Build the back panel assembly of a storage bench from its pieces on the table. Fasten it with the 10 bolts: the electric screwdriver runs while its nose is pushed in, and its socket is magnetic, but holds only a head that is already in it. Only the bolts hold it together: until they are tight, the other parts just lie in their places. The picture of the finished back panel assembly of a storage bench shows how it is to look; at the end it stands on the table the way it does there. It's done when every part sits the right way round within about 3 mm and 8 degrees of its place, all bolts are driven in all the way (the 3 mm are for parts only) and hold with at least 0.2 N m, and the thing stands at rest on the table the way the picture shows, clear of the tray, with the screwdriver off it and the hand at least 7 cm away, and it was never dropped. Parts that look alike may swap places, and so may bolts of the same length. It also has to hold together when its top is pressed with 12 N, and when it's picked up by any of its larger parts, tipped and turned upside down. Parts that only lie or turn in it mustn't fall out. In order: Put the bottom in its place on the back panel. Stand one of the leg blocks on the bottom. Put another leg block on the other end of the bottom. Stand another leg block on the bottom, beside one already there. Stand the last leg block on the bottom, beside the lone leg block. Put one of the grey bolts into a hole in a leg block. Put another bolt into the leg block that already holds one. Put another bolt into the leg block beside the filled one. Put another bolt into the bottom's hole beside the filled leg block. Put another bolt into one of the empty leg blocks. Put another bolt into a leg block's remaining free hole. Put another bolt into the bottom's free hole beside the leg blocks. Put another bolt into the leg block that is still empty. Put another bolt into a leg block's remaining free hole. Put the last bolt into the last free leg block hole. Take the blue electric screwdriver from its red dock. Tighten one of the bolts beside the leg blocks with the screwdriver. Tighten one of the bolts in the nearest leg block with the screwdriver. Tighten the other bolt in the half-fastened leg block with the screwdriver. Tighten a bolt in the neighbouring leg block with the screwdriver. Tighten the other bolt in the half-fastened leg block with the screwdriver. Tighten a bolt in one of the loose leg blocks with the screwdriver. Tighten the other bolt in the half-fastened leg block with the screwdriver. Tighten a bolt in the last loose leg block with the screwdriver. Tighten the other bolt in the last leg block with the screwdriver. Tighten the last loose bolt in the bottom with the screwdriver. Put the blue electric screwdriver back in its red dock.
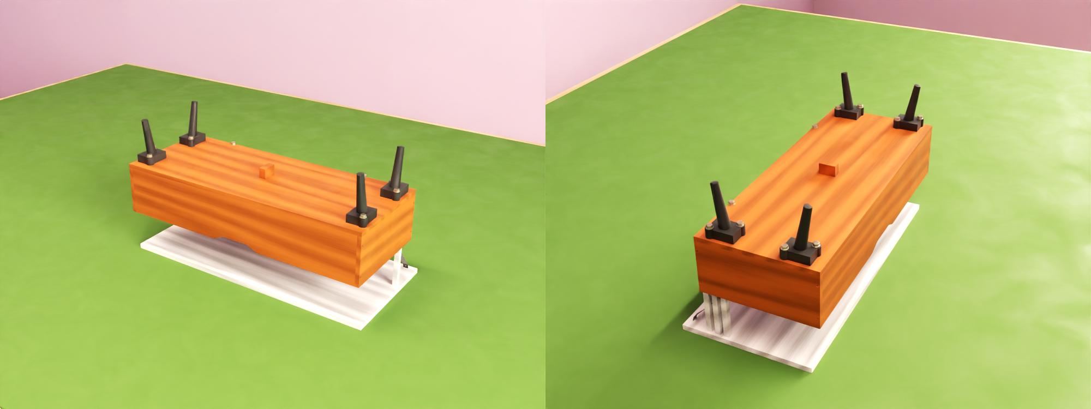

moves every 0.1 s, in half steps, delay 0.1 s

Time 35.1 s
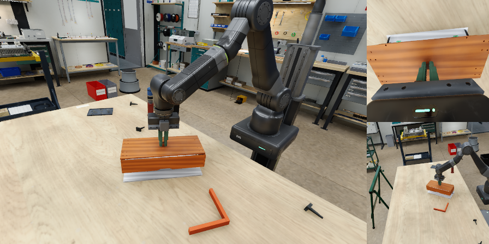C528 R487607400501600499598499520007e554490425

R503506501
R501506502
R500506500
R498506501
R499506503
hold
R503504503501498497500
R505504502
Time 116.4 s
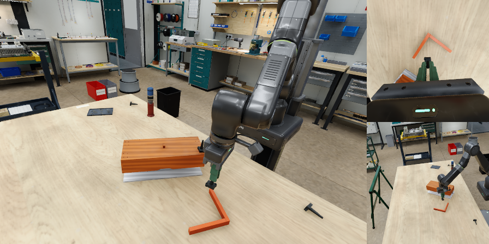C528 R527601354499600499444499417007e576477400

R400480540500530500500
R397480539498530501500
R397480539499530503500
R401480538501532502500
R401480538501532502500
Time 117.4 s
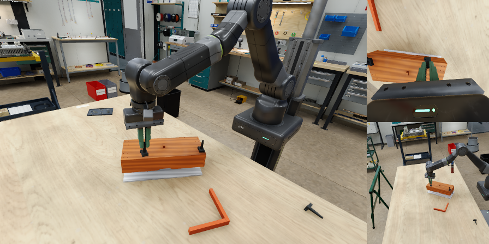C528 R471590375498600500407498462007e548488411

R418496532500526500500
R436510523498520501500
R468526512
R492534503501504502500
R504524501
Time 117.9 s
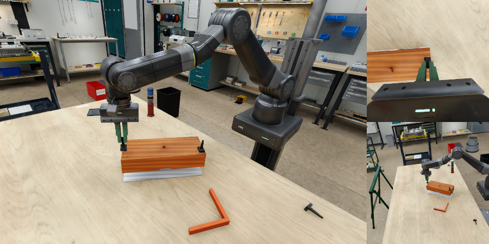C528 R454593381498600499402498479007e536500414

R504512501
R503506501
R503506501
hold
R504500499
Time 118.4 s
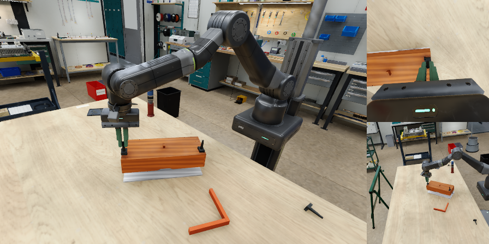C528 R454596381498600500402498480007e535502413

hold
hold
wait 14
R504502501
R507506502
R505506502
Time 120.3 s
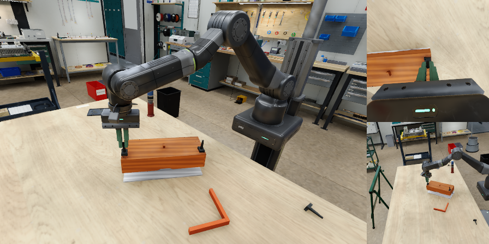C528 R455597381498600500402498480007e535502413

R504504501
R503504501
R503504501
R501504502
R501504502
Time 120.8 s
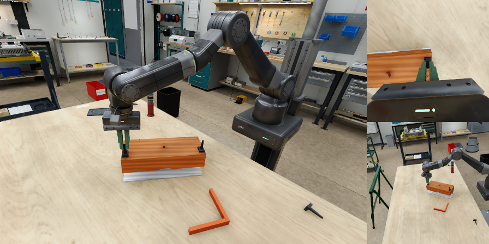C528 R455599381498600500402498480007e535502413

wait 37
R503502501
hold
hold
hold
hold
hold
hold
hold
hold
hold
hold
hold
hold
hold
hold
hold
hold
hold
hold
hold
hold
hold
hold
hold
hold
hold
hold
hold
hold
R503502501500500500521
hold
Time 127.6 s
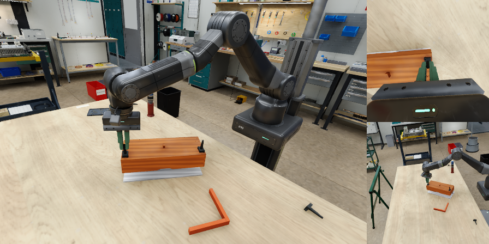C528 R455599381498600500402498480007e535502413

hold
hold
hold
R504482501
R508460499
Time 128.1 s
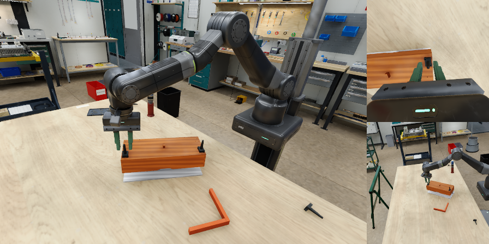C528 R455598381498600500402498480028e535502413

R530452495503496503500
R564458488507494508500
R589466483510492509500
R598472484512490510500
R598484484512490510500
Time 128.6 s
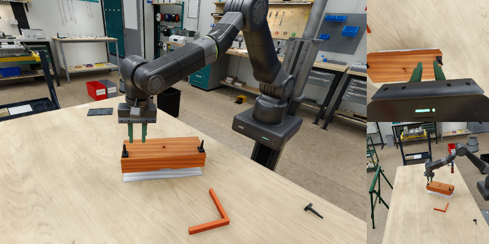C528 R470589378492600505403494475028e546489412

R601496485512490510500
R603508484514490510500
R605518483513490508500
R602526482512492509500
R598528484512492509500
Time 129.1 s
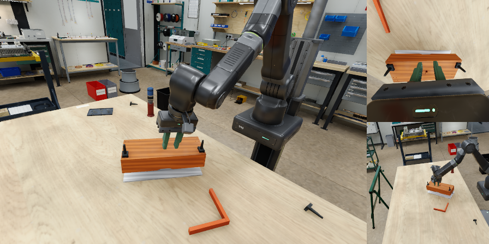C528 R500592373481597517408488464028e567476407

R597528486513490508500
R597530486513490508500
R597532486513492508500
R597532486513492508500
R597530486513492508500
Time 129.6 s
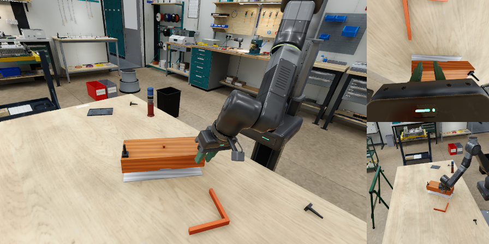C528 R527600369471592527412486455028e582476398

R598530488513492508500
R595530487513492508500
R595530485515492505500
R594528483515492505500
R595528485515492505500
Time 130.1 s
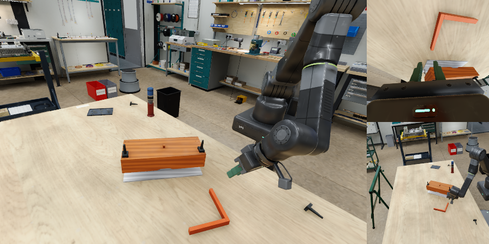C528 R553609364462585537417486446028e598482387

R597528486513492506500
R597528486513492506500
R597526486515492507500
R597526486517492507500
R596526484515494505500
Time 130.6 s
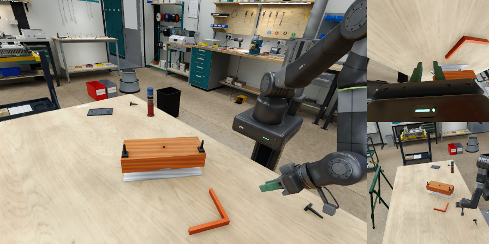C528 R577616360454577544422488438028e614490379

R595526485515494505500
R595526485517494505500
R598526482517494505500
R598524482515494505500
R596524484515494505500
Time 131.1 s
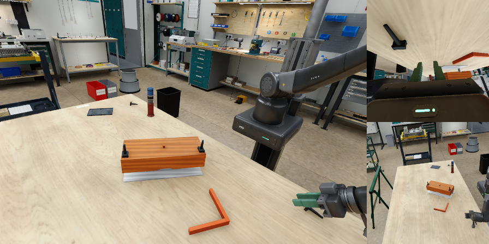C528 R604623355447567552427494432028e636503372

R588520485514494503500
R577516485514496503500
R560510489510498503500
R540508494507498502500
R521504499
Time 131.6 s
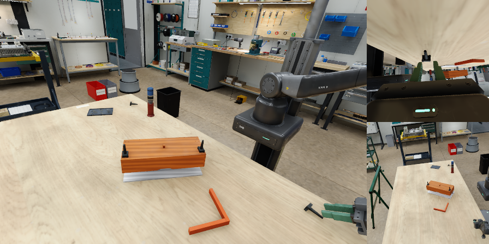C528 R626628351442558557430500428028e654519371

R507502502
hold
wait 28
R499500503
R490508508500502500500
R479520514
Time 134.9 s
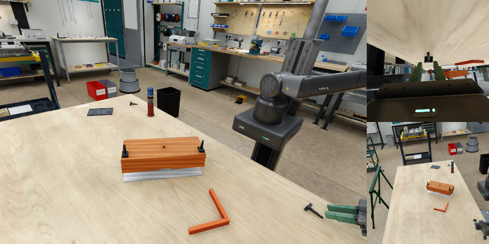C528 R627629351442558557430500429028e654520370

R481526513500502500500
R490522508
R497514503
R501508502
R501504502
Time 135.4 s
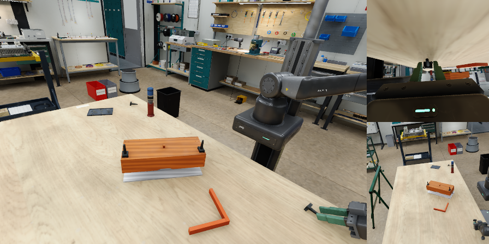C528 R624634353442558558429500430028e653523369

R500504500
R500504500
R501504502
R501504502
R499504503499500498472
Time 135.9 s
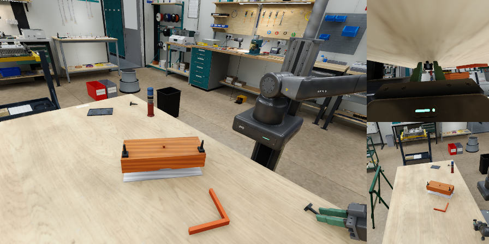C528 R624635353442557558429500430028e653524368

hold
hold
hold
hold
hold
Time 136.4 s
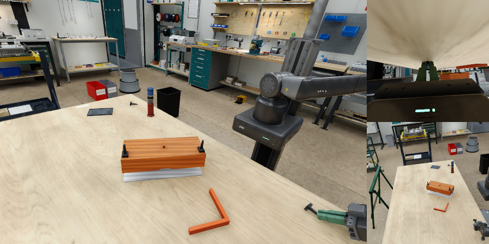C528 R624635352442558558429500429007e653524368

hold
hold
hold
hold
hold
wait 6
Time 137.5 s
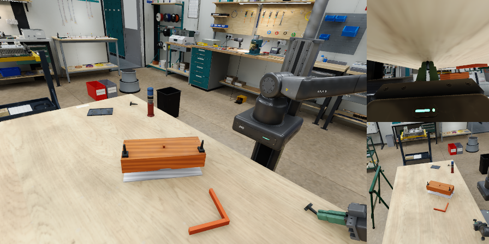C528 R624635352442557558429500429007e653524368

hold
hold
hold
hold
hold
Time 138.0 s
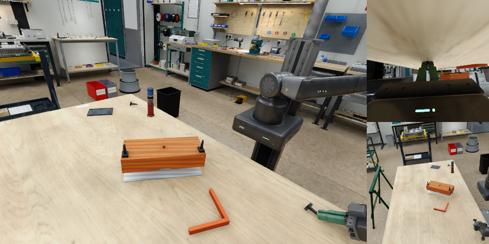C528 R624635353442557558429500430007e653524368

hold
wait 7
R499490504499500496500
R498468505498498490500
R491446512500494470500
R487436517501488449500
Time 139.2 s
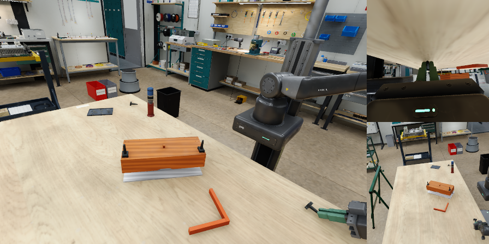C528 R624632353444560558430502429007e652520369

R488430519498482435500
R492428518496478429500
R493426515493476428500
R494426513489474429500
R494426513486472431500
